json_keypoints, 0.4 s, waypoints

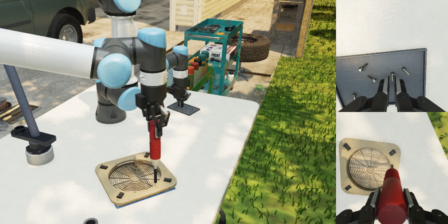R 497 -1 251, 1 2 -100, 85 -53 0, 35. L 333 661 28, 1 3 -100, -92 39 0, 8. Camera 871 -792 732, -35 83 -44, 92 39 1
{"right": {"points": [495.6, -2.8, 371.0, 473.5, 13.8, 251.0, 520.4, -15.8, 251.1]}, "left": {"points": [330.8, 658.1, 148.4, 319.6, 666.7, 28.4, 345.5, 655.8, 28.5]}}

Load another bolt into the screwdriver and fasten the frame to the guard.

{"right": {"points": [495.7, -2.8, 369.6, 477.7, 11.3, 249.6, 516.3, -13.1, 249.6]}, "left": {"points": [330.6, 657.8, 146.6, 319.1, 666.6, 26.6, 345.8, 655.4, 26.7]}}
